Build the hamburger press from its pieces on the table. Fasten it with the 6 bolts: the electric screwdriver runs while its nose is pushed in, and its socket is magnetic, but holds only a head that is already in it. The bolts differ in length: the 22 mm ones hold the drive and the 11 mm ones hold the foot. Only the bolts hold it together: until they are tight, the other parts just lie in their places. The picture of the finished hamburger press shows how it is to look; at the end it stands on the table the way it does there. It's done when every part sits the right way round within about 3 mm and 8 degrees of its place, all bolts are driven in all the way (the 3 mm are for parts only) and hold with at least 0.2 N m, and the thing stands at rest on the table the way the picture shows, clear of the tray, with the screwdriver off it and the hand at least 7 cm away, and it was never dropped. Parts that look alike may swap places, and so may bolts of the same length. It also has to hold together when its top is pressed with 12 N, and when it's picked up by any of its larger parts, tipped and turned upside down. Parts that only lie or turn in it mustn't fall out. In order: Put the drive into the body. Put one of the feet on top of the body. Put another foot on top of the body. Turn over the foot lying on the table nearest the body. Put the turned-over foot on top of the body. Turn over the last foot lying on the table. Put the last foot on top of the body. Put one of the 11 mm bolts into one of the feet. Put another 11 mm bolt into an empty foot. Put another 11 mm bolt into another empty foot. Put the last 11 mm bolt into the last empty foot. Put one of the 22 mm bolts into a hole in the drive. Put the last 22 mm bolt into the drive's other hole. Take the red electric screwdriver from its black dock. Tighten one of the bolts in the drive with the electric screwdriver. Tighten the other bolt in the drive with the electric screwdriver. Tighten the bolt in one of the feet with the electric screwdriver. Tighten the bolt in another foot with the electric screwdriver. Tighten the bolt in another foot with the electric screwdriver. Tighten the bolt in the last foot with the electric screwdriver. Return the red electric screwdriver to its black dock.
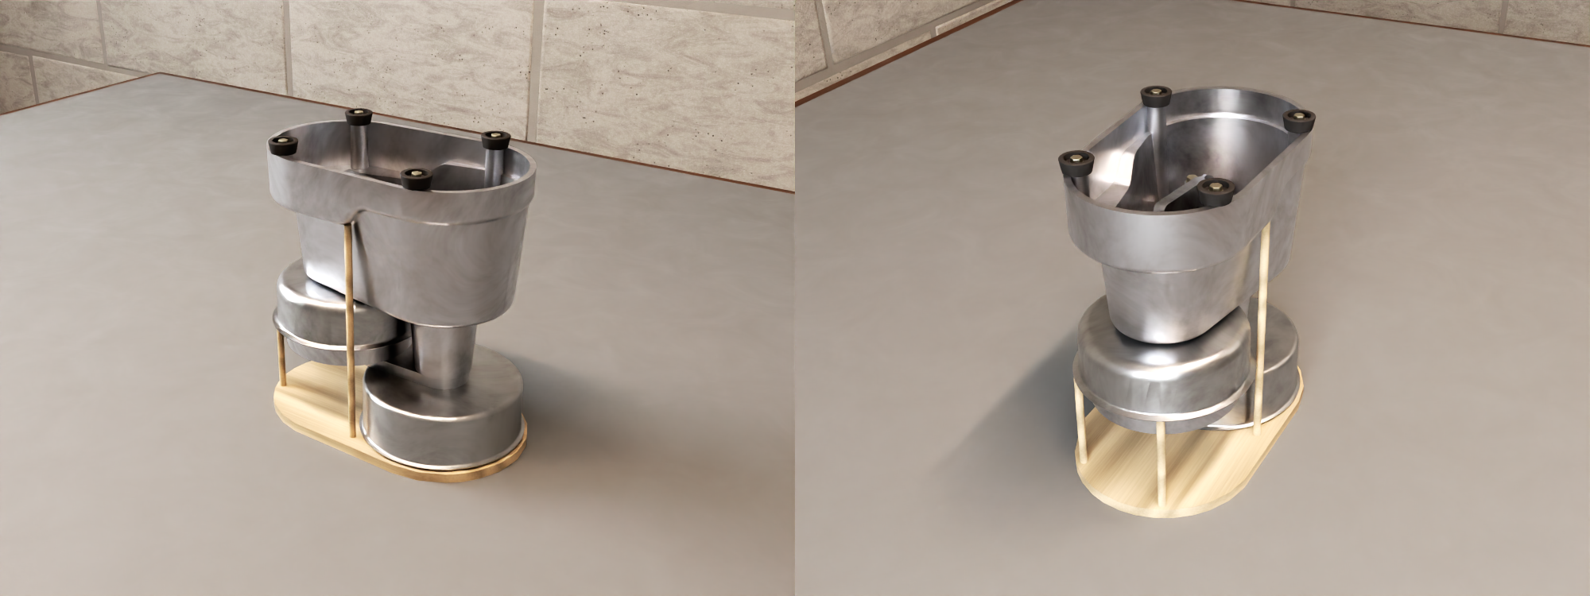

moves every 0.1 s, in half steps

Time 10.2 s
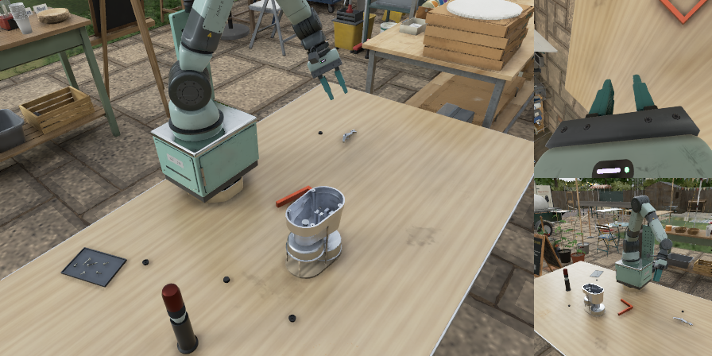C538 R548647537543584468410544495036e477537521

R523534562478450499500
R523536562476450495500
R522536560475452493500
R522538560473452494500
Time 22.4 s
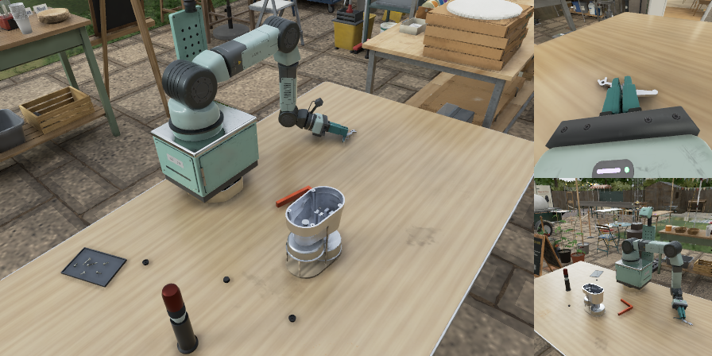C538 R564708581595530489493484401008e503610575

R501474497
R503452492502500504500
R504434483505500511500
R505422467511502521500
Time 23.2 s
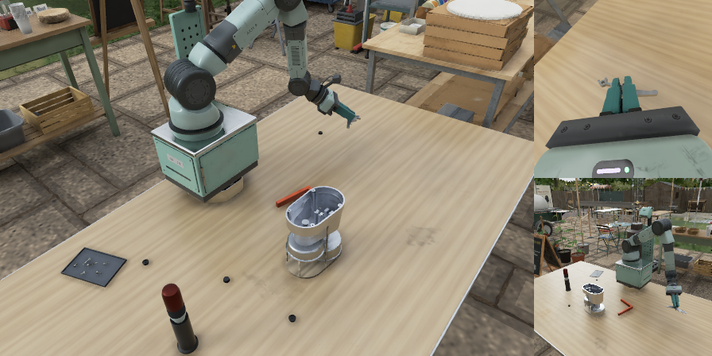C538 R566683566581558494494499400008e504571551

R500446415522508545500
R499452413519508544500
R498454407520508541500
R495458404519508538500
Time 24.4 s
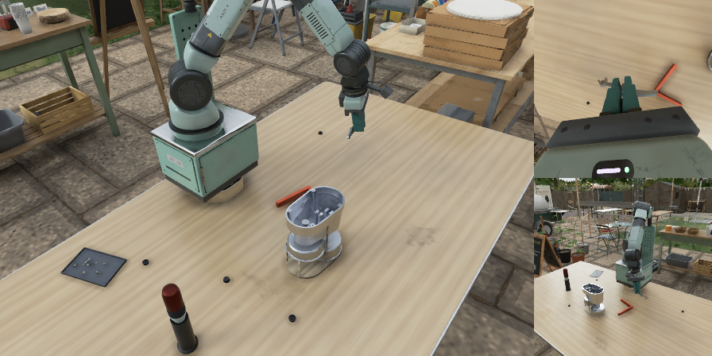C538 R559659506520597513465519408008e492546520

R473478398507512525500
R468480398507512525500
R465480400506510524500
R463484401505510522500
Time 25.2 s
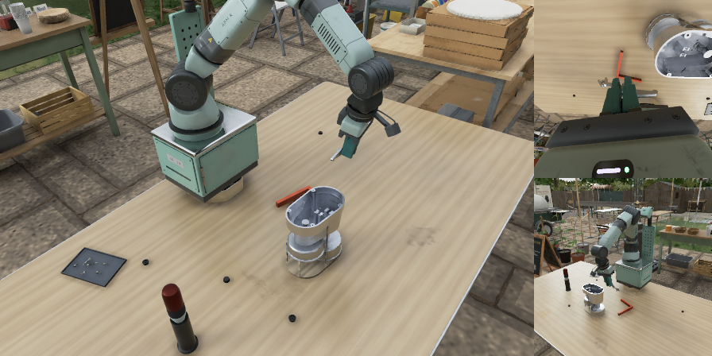C538 R542651462489597521443511418008e500552502

R449496404501514517500
R445502404499516518500e524534461
R444506409498516516500
R449516420497516512500e521534463
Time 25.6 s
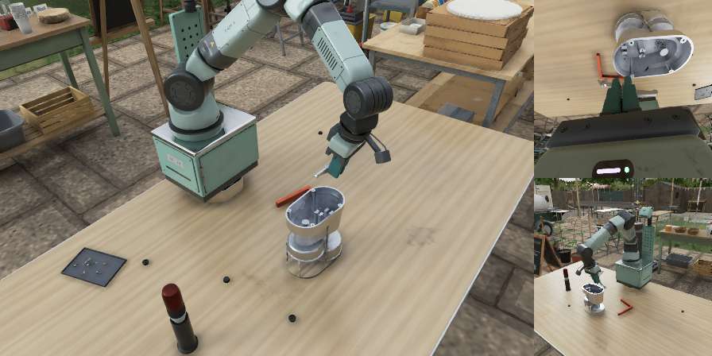C538 R531652442480595522434503425008e504559493

R456526430497514508500e524538470
R474540457497508503500
R489552481
R496560495498502501500
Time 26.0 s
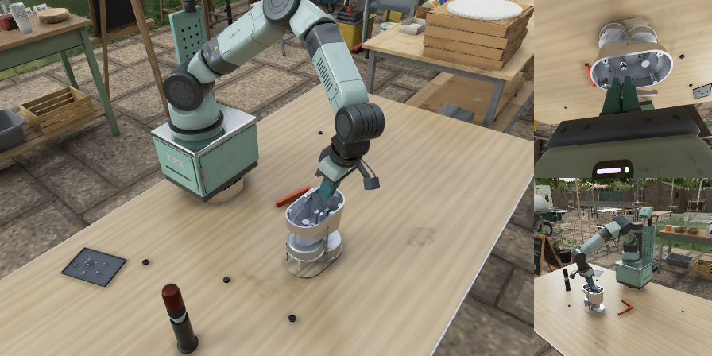C538 R526661434478595522430501429008e509566487

R499562498
R500552500
R500534500
R500516500
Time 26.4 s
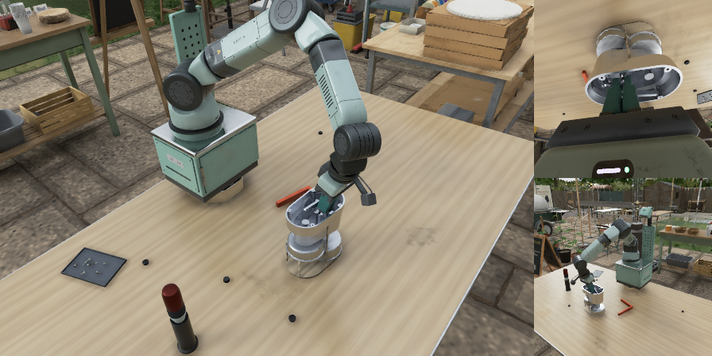C538 R526670434478595522429500429008e512571485

hold
hold
R500500500
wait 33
R500504500
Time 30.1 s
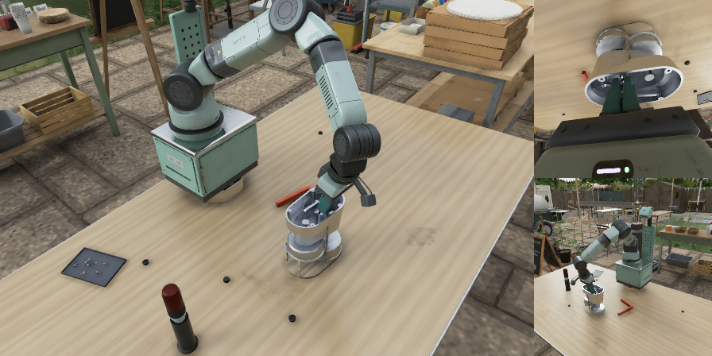C538 R526671434479595522429500429008e512571485

R500508500501498502500
R500510500
R499510498
R499510498
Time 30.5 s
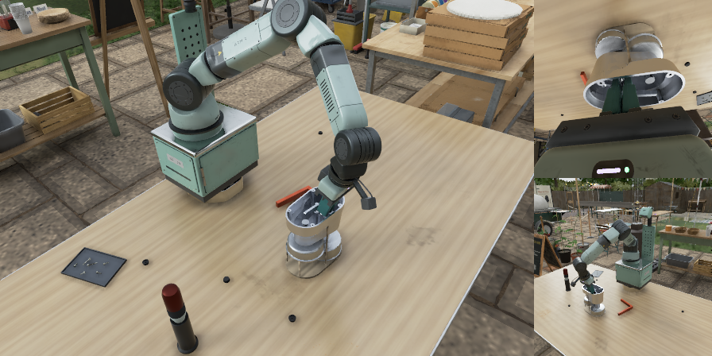C538 R525673434478595522430500429008e513573484

R500508500
R500508500
R500508500
R500508500
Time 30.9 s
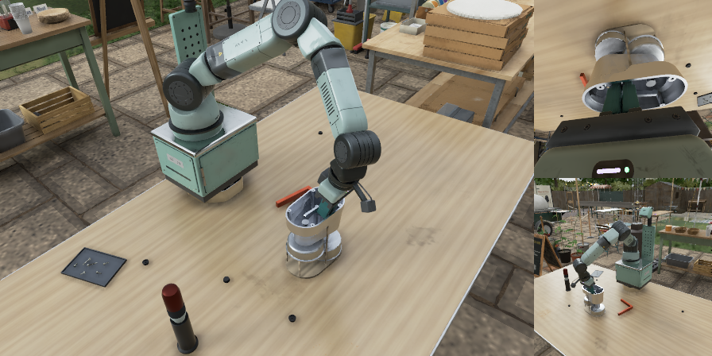C538 R526675434478595522430500429008e513574484

R500506500
R500504500
R500504500
R500504500
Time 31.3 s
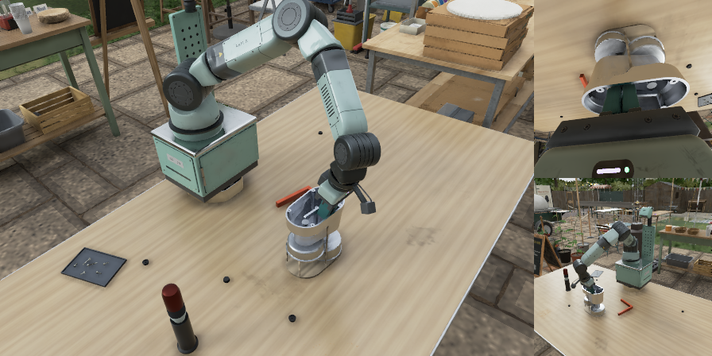C538 R526676434478595522430500429008e513574484

R500504500
R500504500
R500506500
R500506500
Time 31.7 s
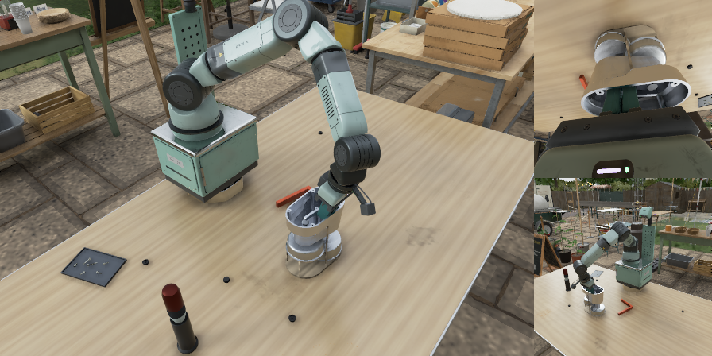C538 R526677434478595522430500429008e514575484

R500506500
R500504500
hold
hold
R500500500
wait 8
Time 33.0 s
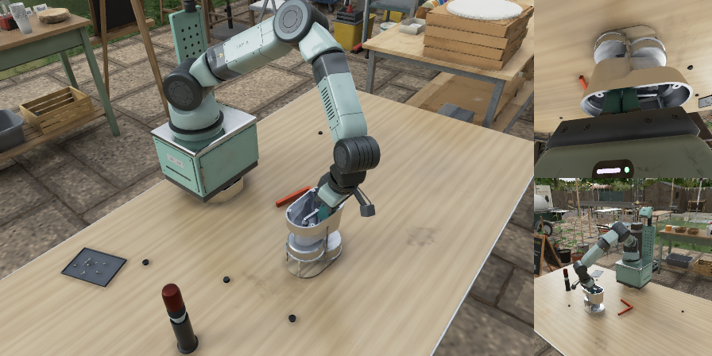C538 R525678434478595522430500429008e514576483

R500500500500500500515
hold
R500500500500500500497
hold
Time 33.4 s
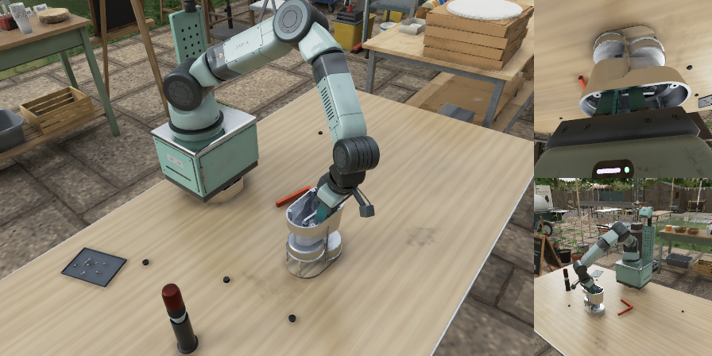C538 R525678434478595522430500429022e514576483

hold
hold
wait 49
R500492500
R500482500
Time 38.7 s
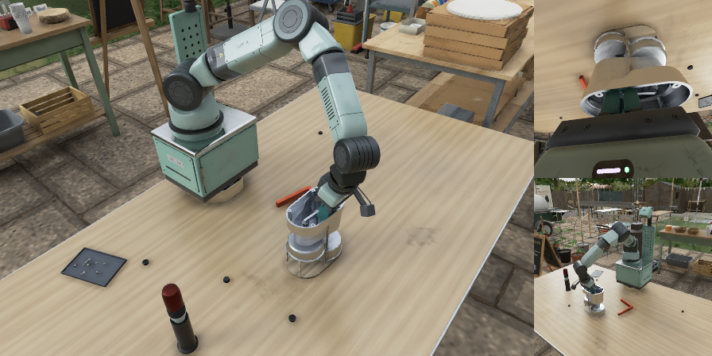C538 R525678434478595522430500429010e514575484

R500462500
R500442500
R498436495498502501500
R494446487497504499526
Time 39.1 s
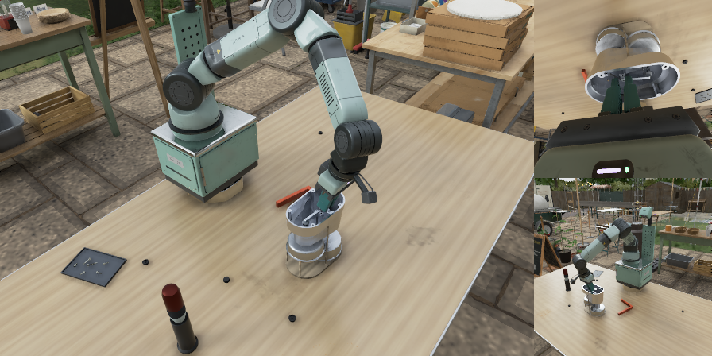C538 R525667434478595521430499429010e511570486

R482462464492510497500
R469474435486520493500
R459490411483526492500
R457508403485524491500
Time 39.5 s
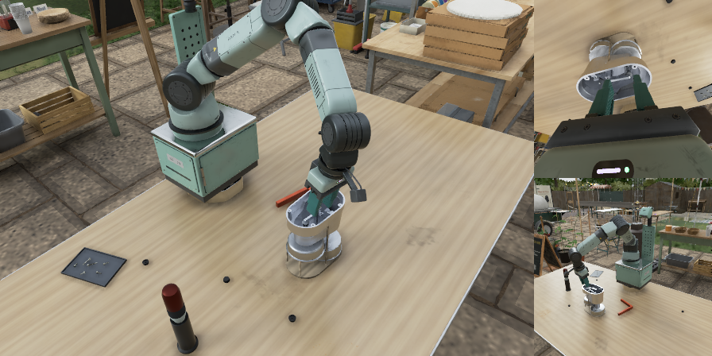C538 R520661422484597516421497438036e507567481

R456526401485522491500
R455540404486522493500
R460554415488520492500
R462568423490518491500
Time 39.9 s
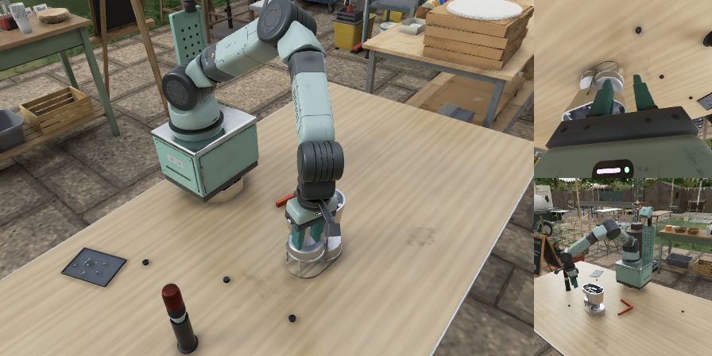C538 R511669402491599508412496452036e505573468

R466580432490518491500
R471590443490518491500
R481596456490514493500
R485604465493512494500
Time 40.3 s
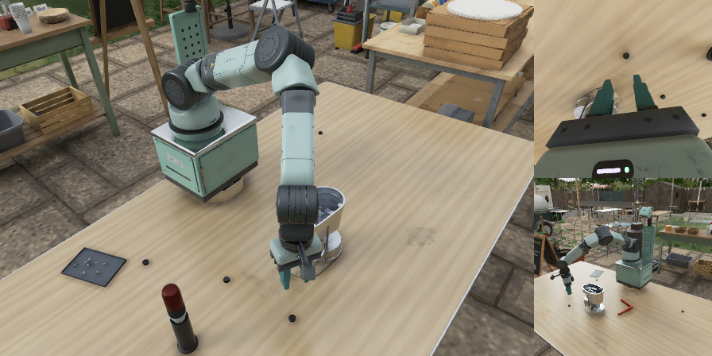C538 R505684390497600503407499462036e504584456

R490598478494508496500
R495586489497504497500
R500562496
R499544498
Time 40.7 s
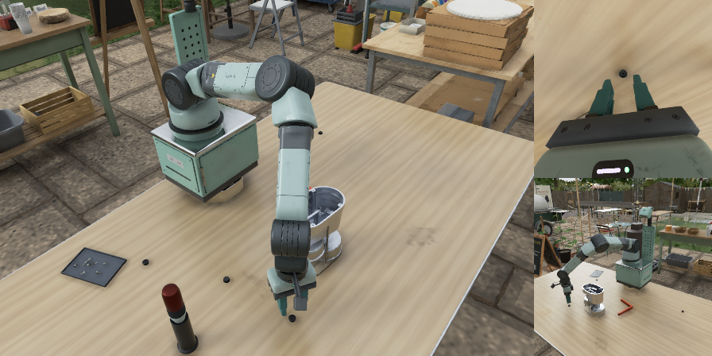C538 R503704386500600500406500467036e503596450

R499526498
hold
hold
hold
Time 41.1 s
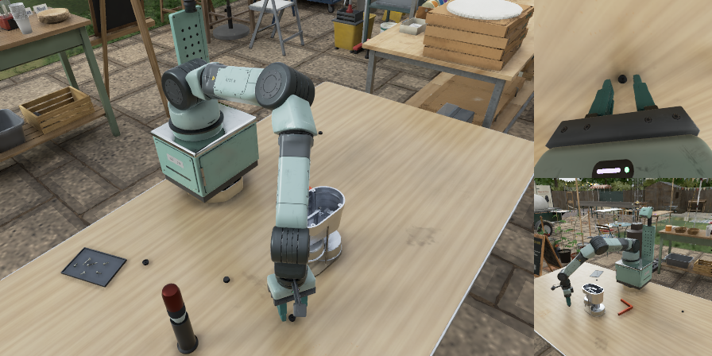C538 R503708386500600500406500467036e503598449

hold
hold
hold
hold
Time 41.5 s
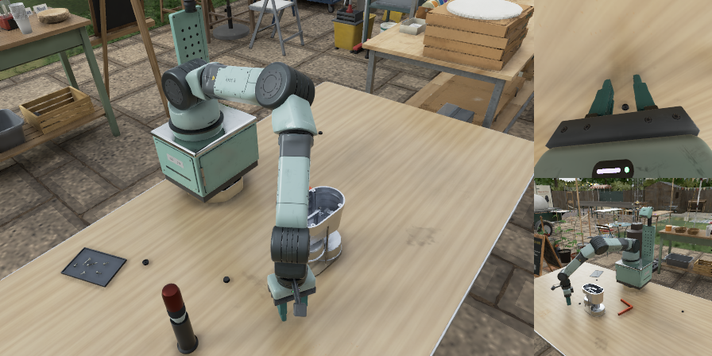C538 R503708386500600500406500467036e503598449

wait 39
R501500502
R500492504
R498484510
R490484533
R486490558
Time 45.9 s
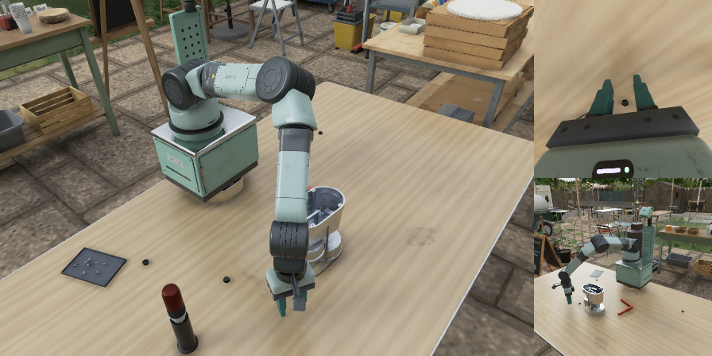C538 R502706389500600500406500467036e504595451

R483498575
R484506573
R487514554
R492516532
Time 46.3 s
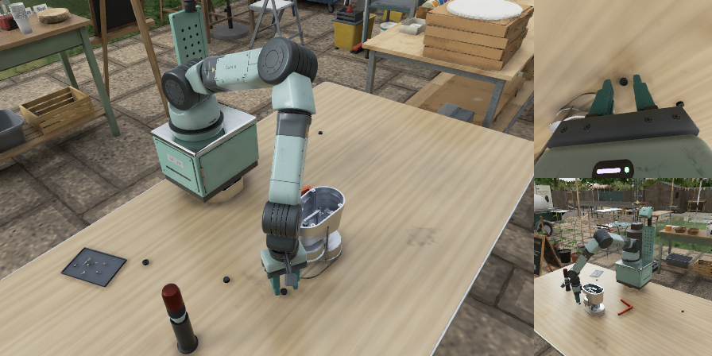C538 R499707403500600500406500467036e505587457

R496512515
R498506505500502500500
R500500500
hold
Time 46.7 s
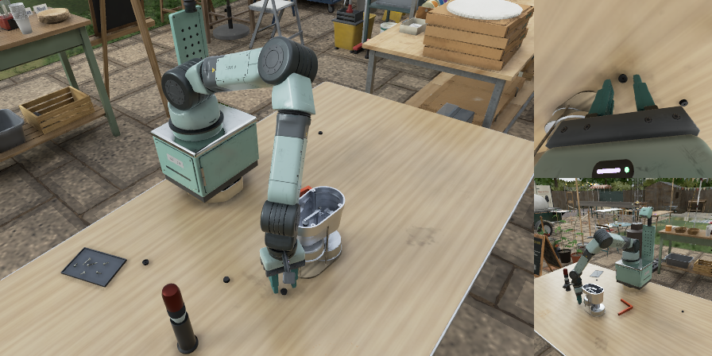C538 R498708405500600500405500468036e505587457

hold
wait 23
R500504500500500500490
R500510500
R500516500
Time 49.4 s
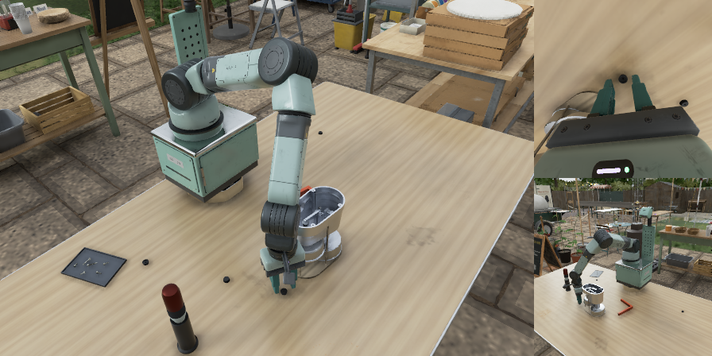C538 R498709405500600500405500468027e505588456

R502518499
R500518500
R501514502
R501510502
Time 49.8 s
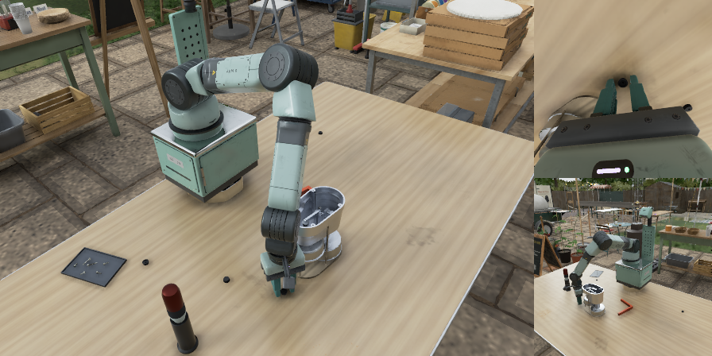C538 R498713405500600500405500468026e505590455

R500508500
R499508498
hold
R500502500
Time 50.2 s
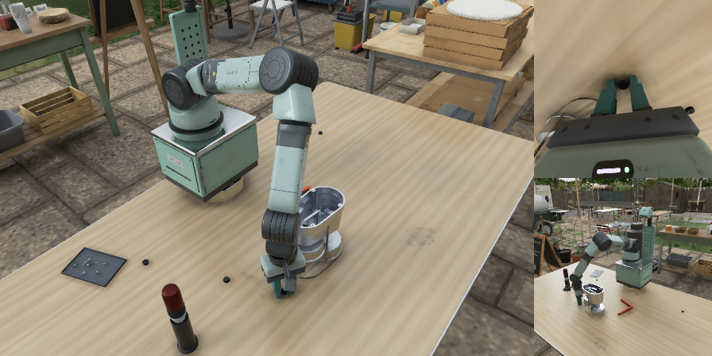C538 R499714405500600500405500468026e505591455

R500502500500500500474
hold
hold
R500500500
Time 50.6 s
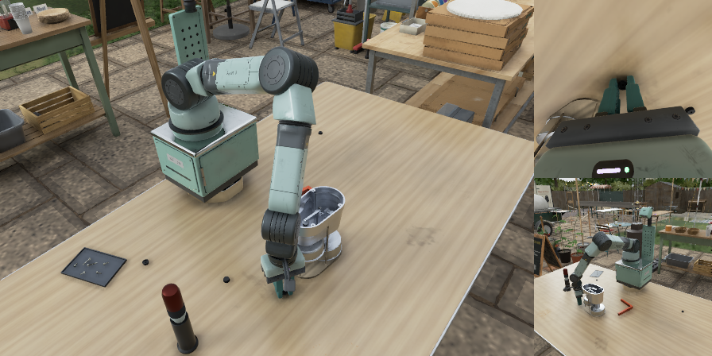C538 R498714405500600500405500468016e505592455

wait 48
R500490500
R500478500
R509458492
R520442480
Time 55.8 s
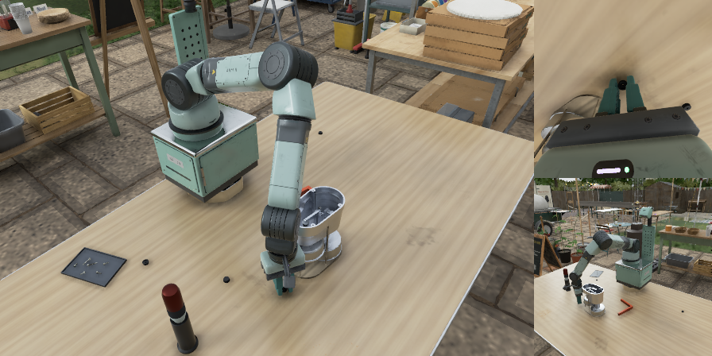C538 R499710404500600500405500468016e505589456

R536430462
R551430447
R563436440
R568442437
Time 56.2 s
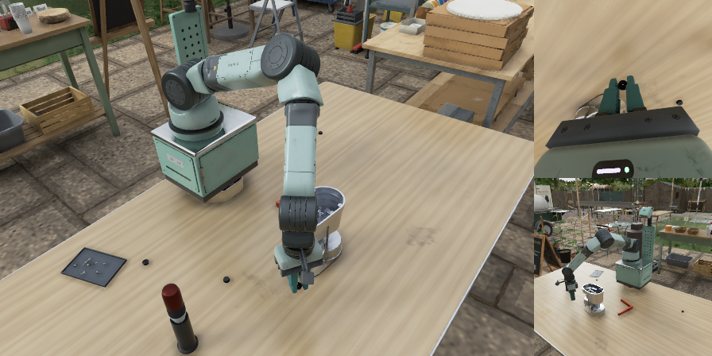C538 R509696394500600500405500468016e507587459

R573442437
R573442442500502500500
R568440457
R563438474
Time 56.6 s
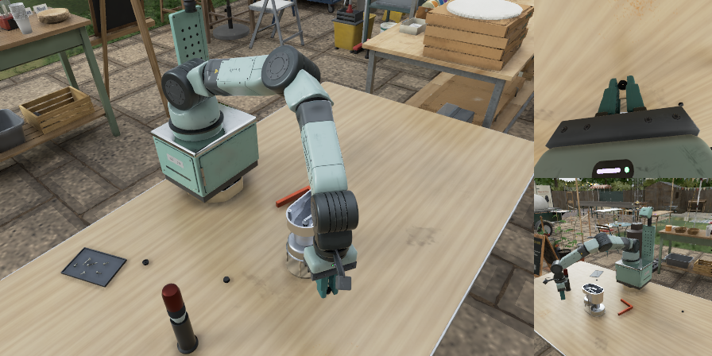C538 R522685383499600500405499468016e507593455

R545438504
R519446538499502498500
R498454569
R477462591
